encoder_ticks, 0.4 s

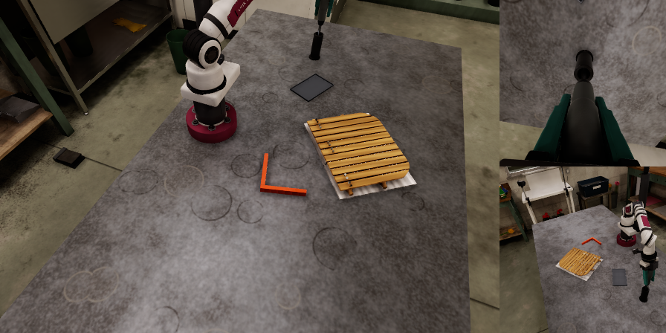R joints -66 54 46 -17 82 -57, 219 543 187, -2 21 -98, -99 -13 -1, 35. Camera 403 -648 745, -23 56 -79, 93 38 0
1302,2658,2575,1849,2982,1401,35

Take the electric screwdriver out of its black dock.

1314,2478,2785,1912,2845,1430,25
